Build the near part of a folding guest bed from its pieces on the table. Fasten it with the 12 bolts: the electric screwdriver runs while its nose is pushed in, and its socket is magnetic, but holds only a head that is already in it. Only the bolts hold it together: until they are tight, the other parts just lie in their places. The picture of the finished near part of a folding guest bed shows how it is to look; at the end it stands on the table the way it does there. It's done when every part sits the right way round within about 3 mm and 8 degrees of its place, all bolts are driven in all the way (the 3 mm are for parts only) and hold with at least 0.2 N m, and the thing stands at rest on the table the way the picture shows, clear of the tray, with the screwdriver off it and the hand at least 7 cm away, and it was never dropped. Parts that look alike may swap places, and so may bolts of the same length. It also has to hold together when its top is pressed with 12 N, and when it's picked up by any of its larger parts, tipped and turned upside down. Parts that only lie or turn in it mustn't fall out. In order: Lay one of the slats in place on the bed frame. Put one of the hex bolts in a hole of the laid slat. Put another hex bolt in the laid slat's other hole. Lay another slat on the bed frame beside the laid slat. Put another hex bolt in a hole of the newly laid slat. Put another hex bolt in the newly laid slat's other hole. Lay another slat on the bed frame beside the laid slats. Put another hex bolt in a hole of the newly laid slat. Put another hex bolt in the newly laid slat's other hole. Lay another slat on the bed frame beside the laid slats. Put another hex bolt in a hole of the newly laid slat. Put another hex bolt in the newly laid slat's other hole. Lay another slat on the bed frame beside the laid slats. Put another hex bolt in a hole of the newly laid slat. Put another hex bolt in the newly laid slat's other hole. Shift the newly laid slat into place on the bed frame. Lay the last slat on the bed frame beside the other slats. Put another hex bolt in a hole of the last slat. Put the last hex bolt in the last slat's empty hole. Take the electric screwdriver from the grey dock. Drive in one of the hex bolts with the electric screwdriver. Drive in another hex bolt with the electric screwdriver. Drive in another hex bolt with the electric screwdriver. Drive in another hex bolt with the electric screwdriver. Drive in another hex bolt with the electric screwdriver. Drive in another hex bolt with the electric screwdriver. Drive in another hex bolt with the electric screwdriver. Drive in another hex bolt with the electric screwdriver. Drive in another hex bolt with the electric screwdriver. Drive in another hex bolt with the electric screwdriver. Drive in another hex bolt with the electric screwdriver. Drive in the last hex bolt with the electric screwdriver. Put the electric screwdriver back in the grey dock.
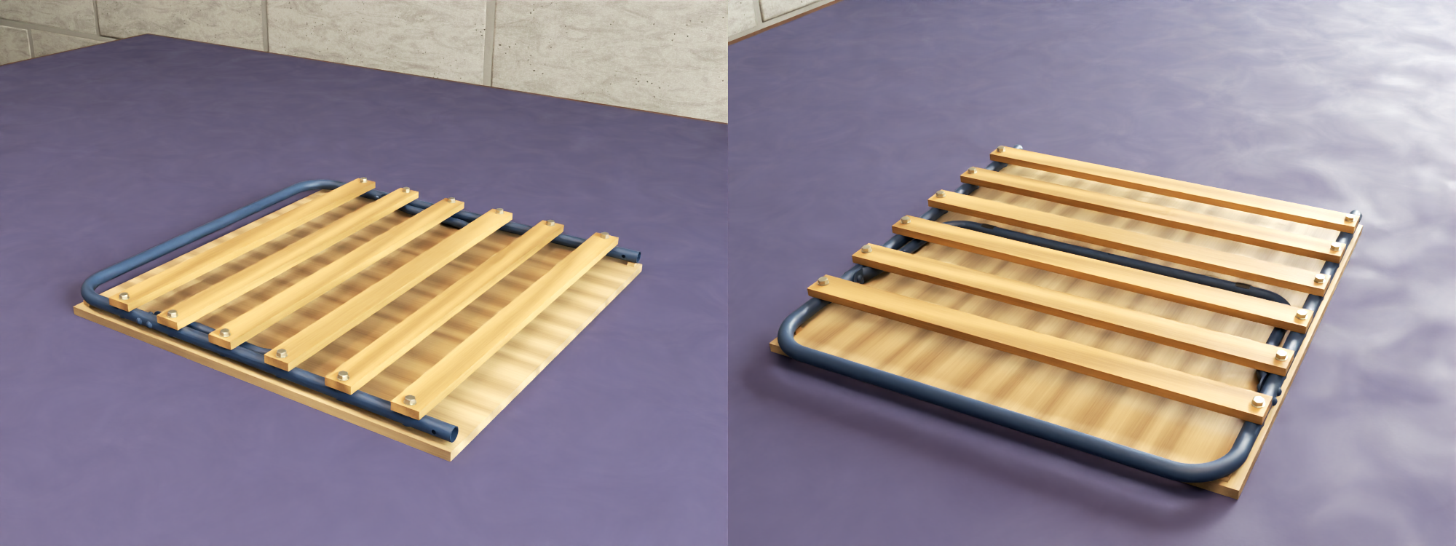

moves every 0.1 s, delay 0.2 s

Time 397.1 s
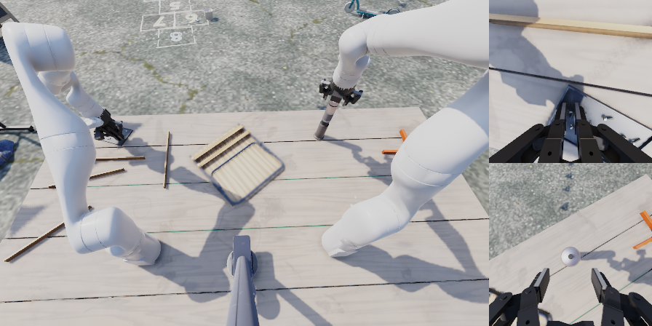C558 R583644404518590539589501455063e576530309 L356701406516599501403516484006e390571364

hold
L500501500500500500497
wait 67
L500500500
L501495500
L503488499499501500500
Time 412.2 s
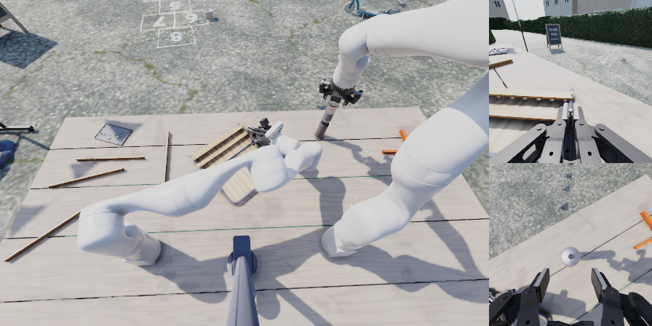C558 R583644404518590539589501455063e576530309 L507697412432533566570501571006e514620317

hold
hold
hold
hold
hold
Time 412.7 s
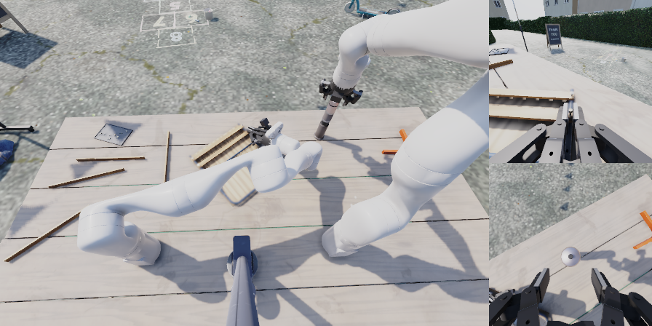C558 R583644404518590539589501455063e576530309 L507697412432533566570501571006e514620317

hold
hold
hold
hold
hold
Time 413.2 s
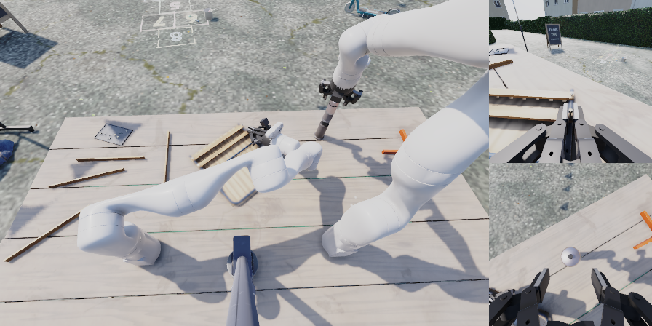C558 R583644404518590539589501455063e576530309 L507697412432533566570501571006e514620317

hold
hold
hold
hold
hold
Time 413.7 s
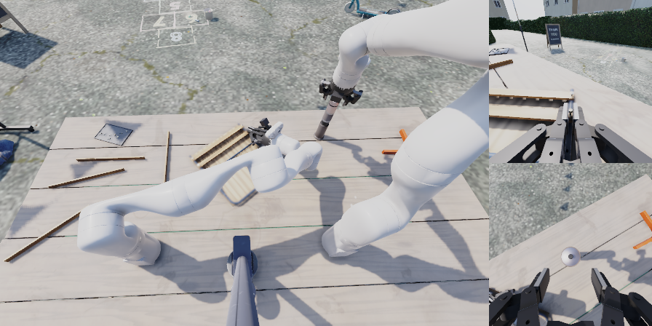C558 R583644404518590539589501455063e576530309 L507697412432533566570501571006e514620317

hold
hold
hold
hold
hold
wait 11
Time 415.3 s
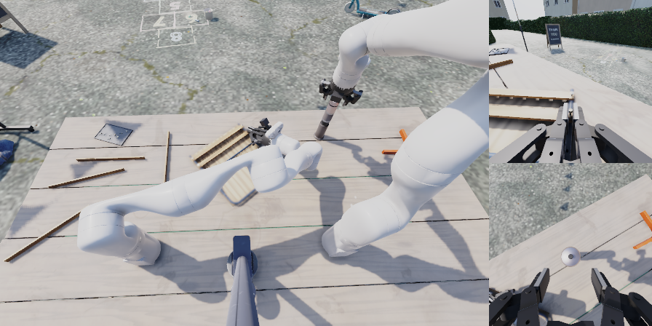C558 R583644404518590539589501455063e576530309 L507697412432533566570501571006e514620317

hold
hold
hold
hold
hold
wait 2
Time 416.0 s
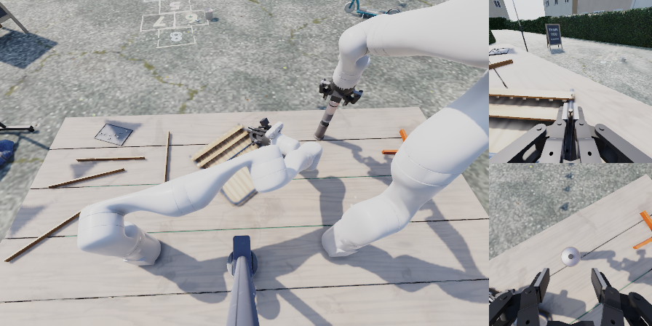C558 R583644404518590539589501455063e576530309 L507697412432533566570501571006e514620317

hold
hold
hold
hold
hold
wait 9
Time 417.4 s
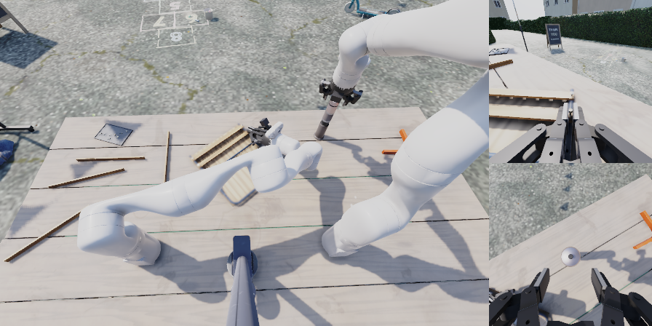C558 R583644404518590539589501455063e576530309 L507697412432533566570501571006e514620317

hold
hold
hold
hold
hold
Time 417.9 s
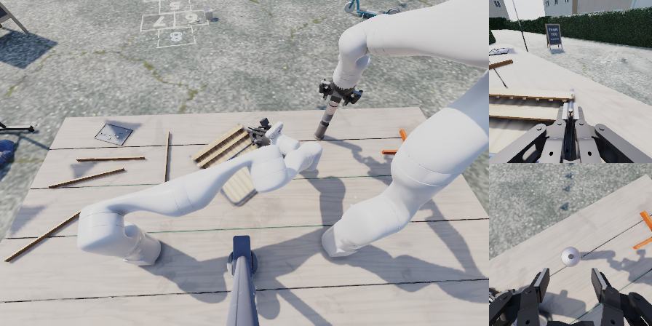C558 R583644404518590539589501455063e576530309 L507697412432533566570501571006e514620317

hold
hold
hold
hold
hold
hold
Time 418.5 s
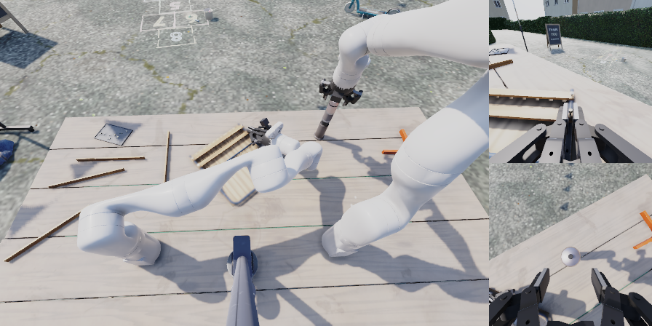C558 R583644404518590539589501455063e576530309 L507697412432533566570501571006e514620317

hold
hold
hold
hold
hold
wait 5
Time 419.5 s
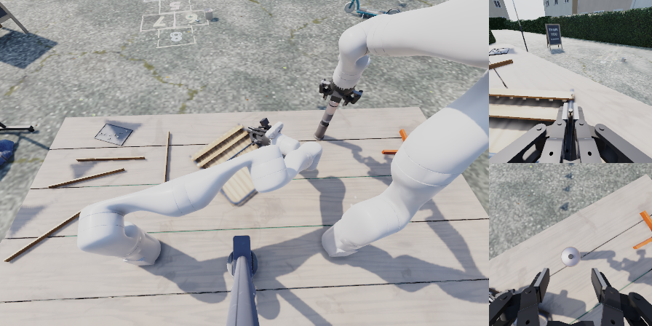C558 R583644404518590539589501455063e576530309 L507697412432533566570501571006e514620317

hold
hold
hold
hold
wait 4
L499500501
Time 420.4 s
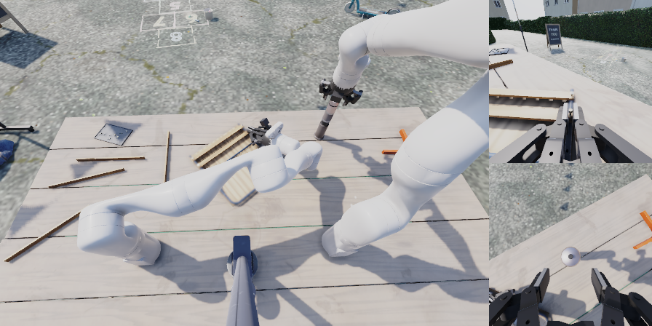C558 R583644404518590539589501455063e576530309 L507697412432533566570501571006e514620317

hold
L499500501500500500504
hold
hold
hold
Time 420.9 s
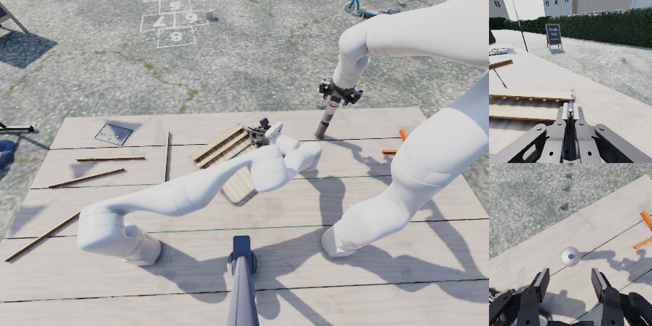C558 R583644404518590539589501455063e576530309 L507697412432533566570501571011e514620317

L500497500
L500491500
L499485501499500499500e496482503
L495482502496500496500
L486482504492500493522
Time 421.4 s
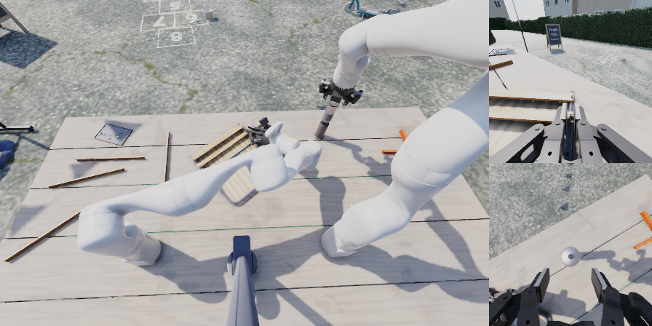C558 R583644404518590539589501455063e576530309 L506694412432533566570501571010e514617317

L477485506488501488500
L471489506484502484500
L464491505480503481500e444417530
L462493502478504480500
L462494501479505480500
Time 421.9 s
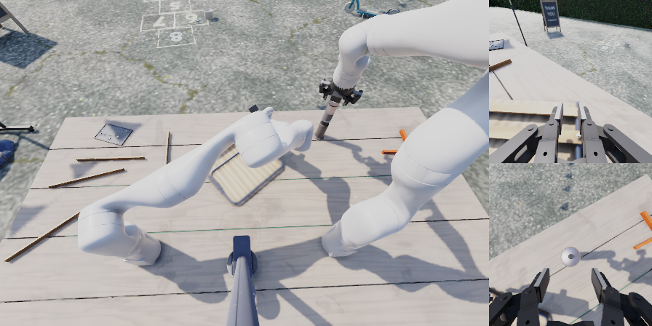C558 R583644404518590539589501455063e576530309 L496687415442557558572501570032e498584326

L465496499481506482500
L466496498483506485500
L468497496484506487500
L470498495485507488500
L470500494486507489500
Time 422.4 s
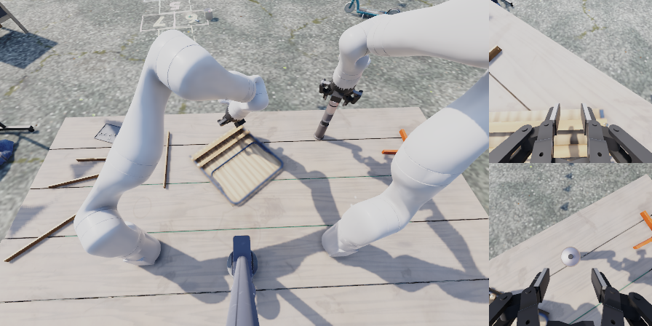C558 R583644404518590539589501455063e576530309 L478684414469587538579501562032e463558339

L470501492487508491500
L469502490488509492500
L468502488488510493500
L466503487488511494500
L466504485489512495500
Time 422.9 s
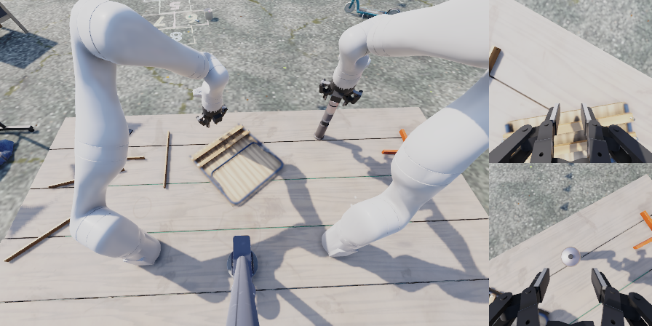C558 R583644404518590539589501455063e576530309 L462684409488597519587501549032e435552346

L464507482490514496500
L462510478491516496500e454502506
L462513476492516497500
L469516479495514499500
L479517482497512499500
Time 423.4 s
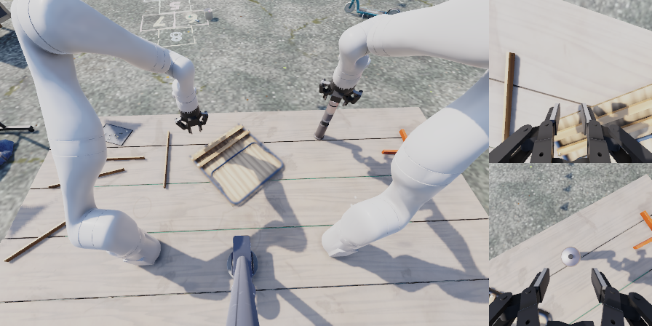C558 R583644404518590539589501455063e576530309 L444687399498600504597500526032e413551349

L488515489498507500500
L492512495499503500500
L499507499
L499503499
hold
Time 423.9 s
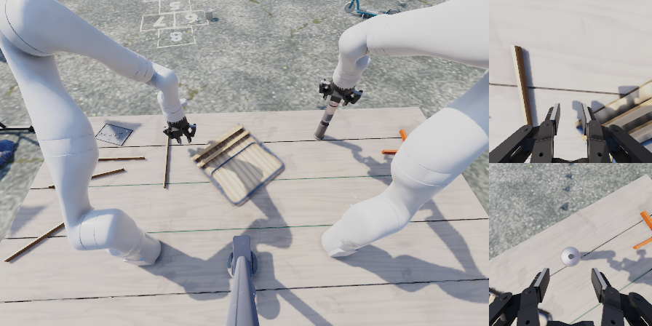C558 R583644404518590539589501455063e576530309 L436694392500600500599500511032e407553351

hold
hold
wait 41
L497500499
L492500498
L483499495
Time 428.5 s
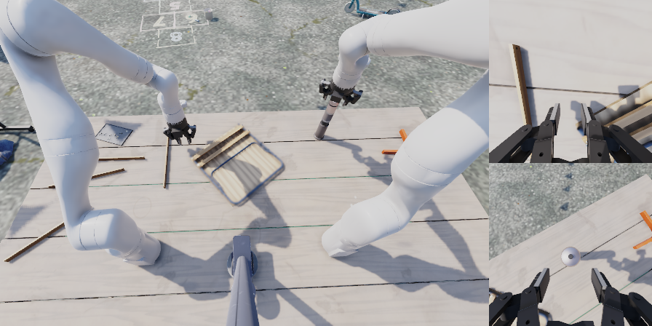C558 R583644404518590539589501455063e576530309 L435694392500600500599500511032e408553351

L472500491
L464500489
L463500490e475496489
L468499492
L476501493
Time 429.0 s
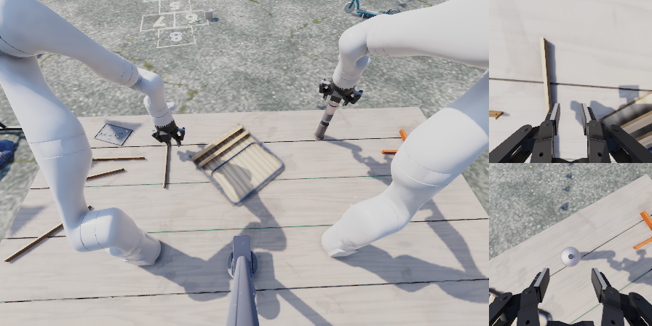C558 R583644404518590539589501455063e576530309 L421694388500600500599500511032e399551346

L484503496
L491507497
L495511498
L497512499
L497509500
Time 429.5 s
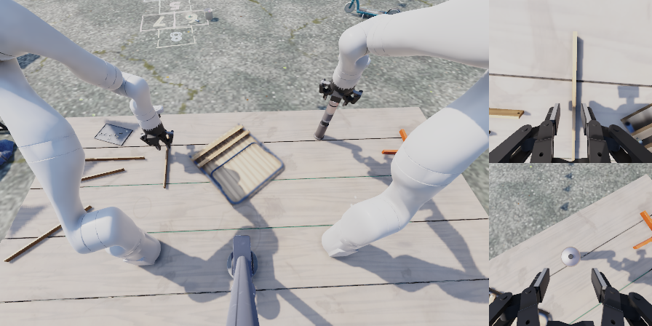C558 R583644404518590539589501455063e576530309 L413697386500600500599500511032e394552346

L495505500
L494502500
L493500499
L494499499
hold
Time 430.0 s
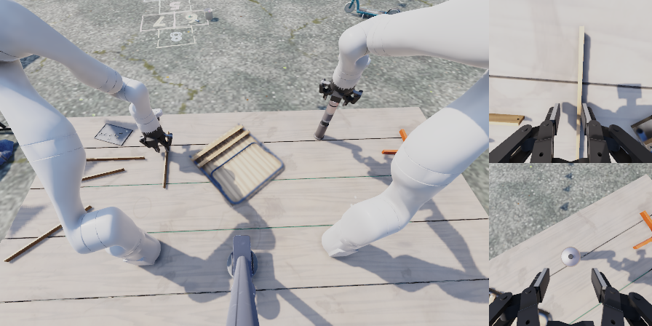C558 R583644404518590539589501455063e576530309 L410699386500600500599500511032e392553347

hold
hold
hold
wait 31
L503500501
L506500501
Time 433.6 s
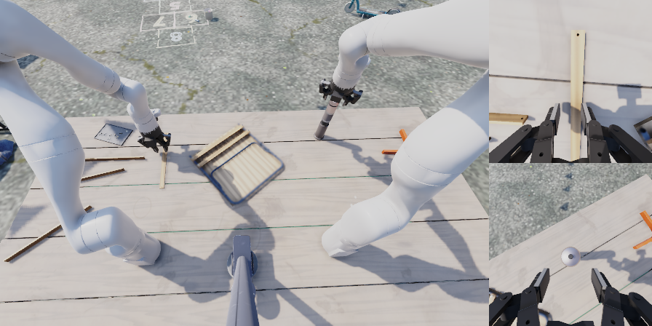C558 R583644404518590539589501455063e576530309 L410699385500600500599500511032e392553347

L507502501
L505504501
L502506501
L501506501
L500505500
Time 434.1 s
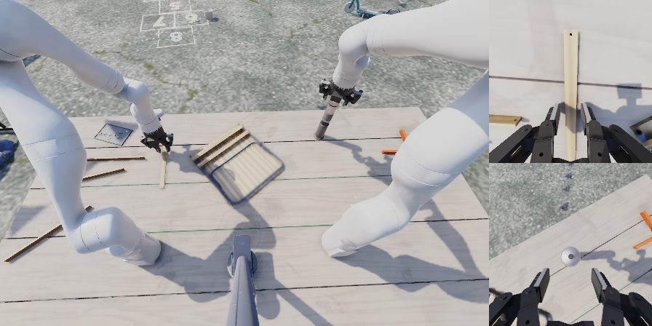C558 R583644404518590539589501455063e576530309 L412700386500600500599500511032e394554348

L500503500
hold
hold
L500500500500500500477
hold
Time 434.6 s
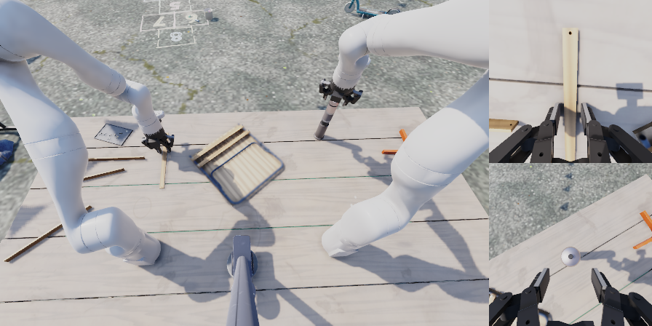C558 R583644404518590539589501455063e576530309 L412702386500600500599500511032e394555349

hold
hold
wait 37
L500499500
L500494500
L503487500
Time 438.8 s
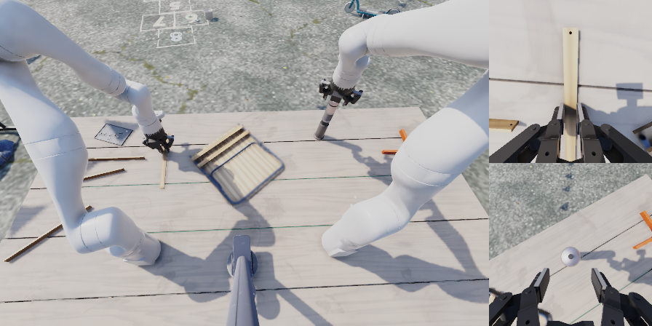C558 R583644404518590539589501455063e576530309 L412702386500600500599500511017e394555349

L511479500
L522476499500502500500
L536476501500504500500
L544480502499505501500e521494497
L549484502499507501500
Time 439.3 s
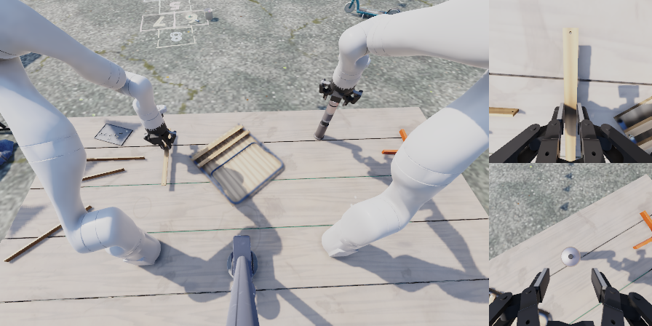C558 R583644404518590539589501455063e576530309 L421692386500600500600500509017e398549344

L549488500500509500500
L551490499500511500500
L551491499500513500500
L552494500500515500500
L550497500500517500500
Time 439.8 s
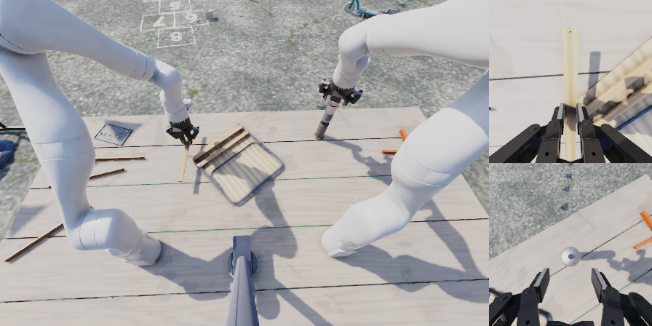C558 R583644404518590539589501455063e576530309 L446685386499600500600501491017e411548345

L551498499500519500500
L552499499500521499500
L552502500500523500500
L551506501500525500500e523520520
L548509500500526500500
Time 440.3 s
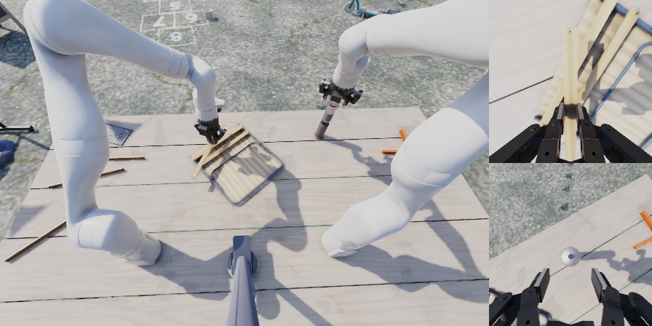C558 R583644404518590539589501455063e576530309 L472684386500600500590500457017e424554351

L542513500500524500500
L533517499500519499500
L522519499500513499500
L510517500501507499500
L503512500
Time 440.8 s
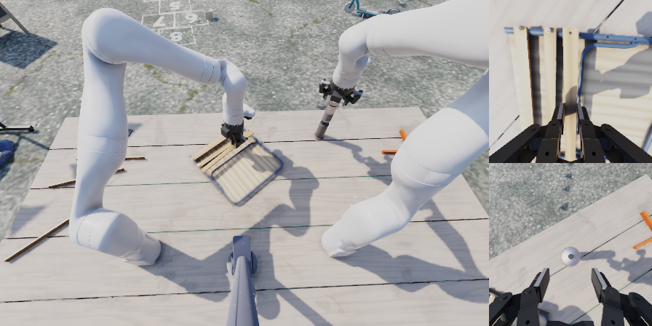C558 R583644404518590539589501455063e576530309 L491692386499600500568500426017e435565360

L499507500
L499502500500500500500
hold
hold
hold
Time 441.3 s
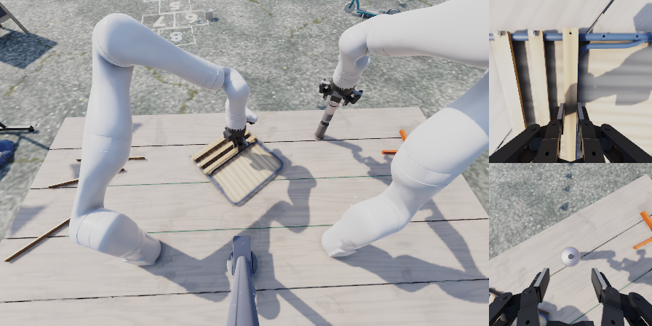C558 R583644404518590539589501455063e576530309 L492695386500600500566500425017e436566361

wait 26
L500501500
L501503500
L501505500
L501505500
L500504500
L500503500
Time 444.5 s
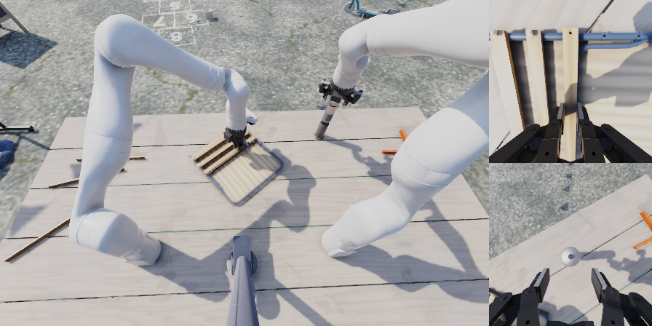C558 R583644404518590539589501455063e576530309 L492696386500600500566500425017e437567362

L499502500
hold
hold
L500500500
hold
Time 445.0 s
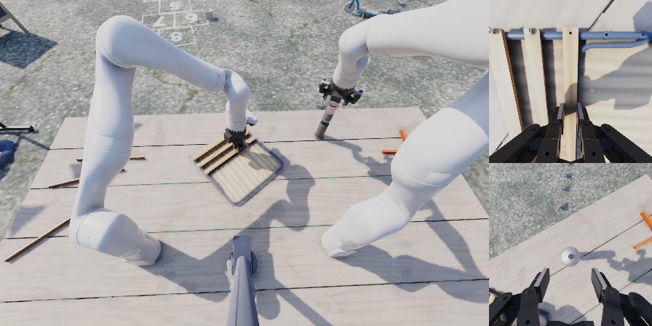C558 R583644404518590539589501455063e576530309 L492697386500600500566500425017e437567362

hold
hold
hold
hold
hold
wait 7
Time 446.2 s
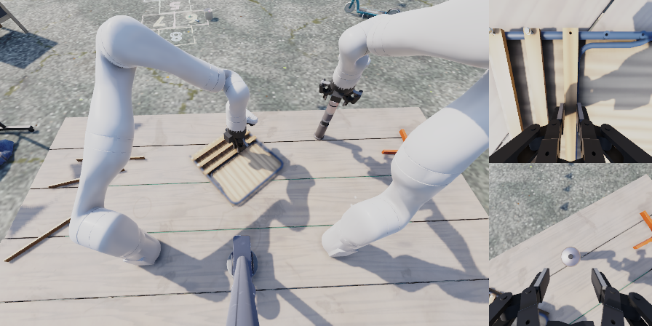C558 R583644404518590539589501455063e576530309 L492697386500600500566500425017e437567362

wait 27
L500500500500500500515
L500500500500500500508
hold
hold
hold
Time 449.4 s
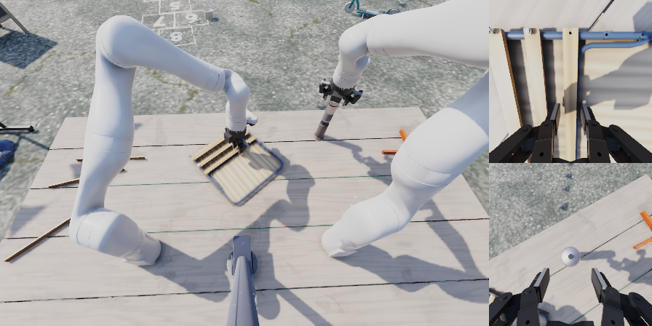C558 R583644404518590539589501455063e576530309 L492697386500600500566500425024e437567362

hold
L500497500
L500490500
L495483501500499500500
L485480502500498500500
L471481505500497500485
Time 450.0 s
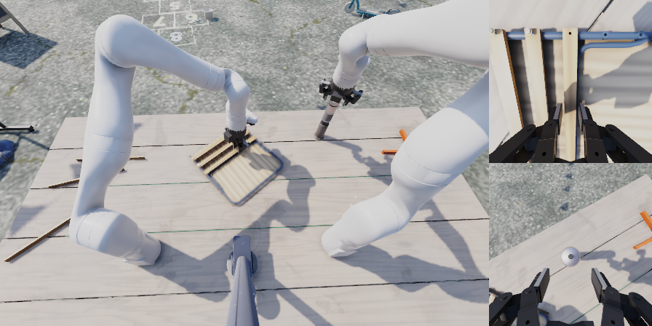C558 R583644404518590539589501455063e576530309 L492695386500600500566500425025e436565361

L459484507500496500500
L449487509499495500500
L446489509499495500500e459488492
L446491509500495500500
L445493507500495500500
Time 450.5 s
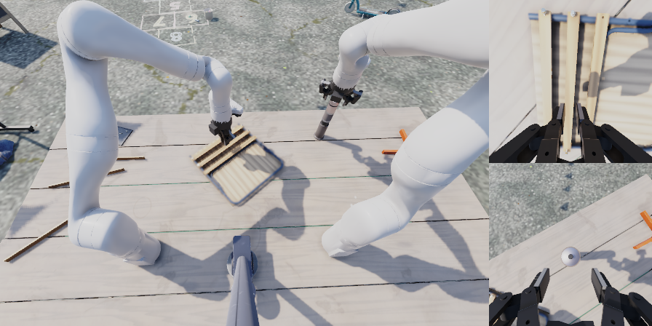C558 R583644404518590539589501455063e576530309 L473686389500600500571500429011e419557356

L444495507499495500500
L443496508499496500500
L444498509500496501500
L444498510500496501500e467498490
L446499509500496501500
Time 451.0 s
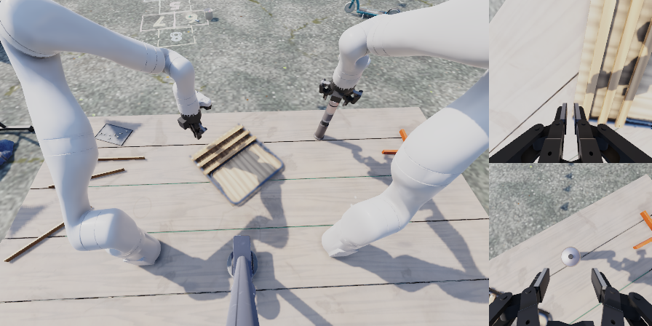C558 R583644404518590539589501455063e576530309 L444683393500600500576500435010e401553349

L445499509501496501500
L447500508501497502500
L444502509501497502500
L445503509501497502500
L444502508502496503500e476503492
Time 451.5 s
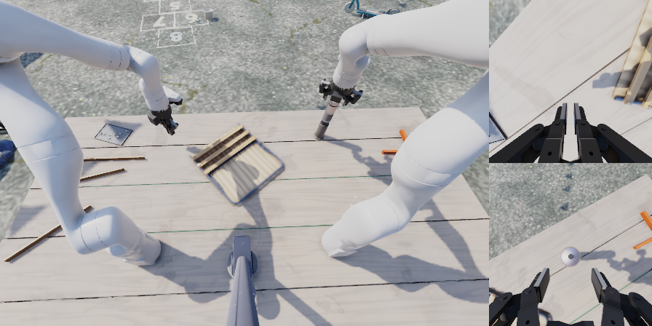C558 R583644404518590539589501455063e576530309 L416683398498600502580503440010e387553344

L446501508502497503500
L445501508502497503500
L445503508502498503500
L444505510502498503500
L444507509502498503500
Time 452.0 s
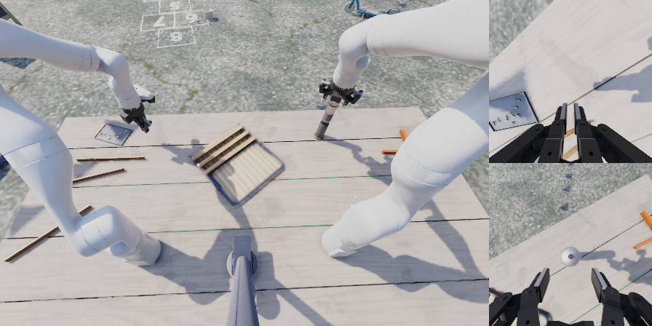C558 R583644404518590539589501455063e576530309 L387684402493600504583508445010e375555340

L446508508502498503500
L450508506502499503500
L459511504502499502500
L471511504502499502500
L485513502e491509503
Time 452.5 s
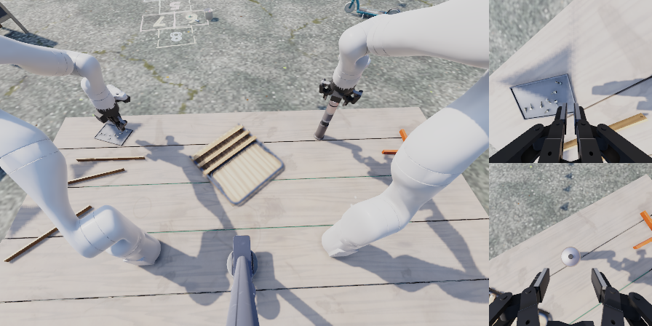C558 R583644404518590539589501455063e576530309 L360688406489599507584513448010e365561339

L494509502
L499505501
hold
hold
hold
